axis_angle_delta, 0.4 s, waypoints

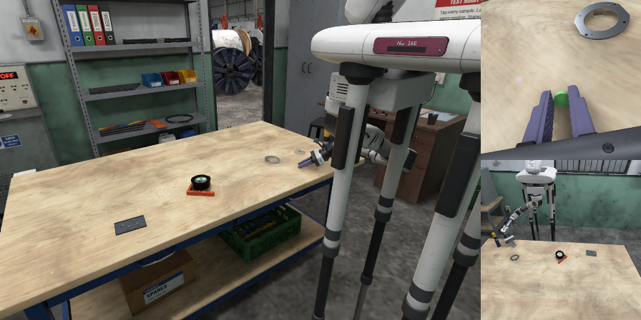R 629 -230 19, 55 67 -50, 77 -64 0, 18. Base. Camera -299 784 678, 75 -50 -42, -56 -83 -2

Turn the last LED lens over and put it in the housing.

position: -0.1 0.0 0.4; gripper: 0.0
base: 0.0 0.0 0.0
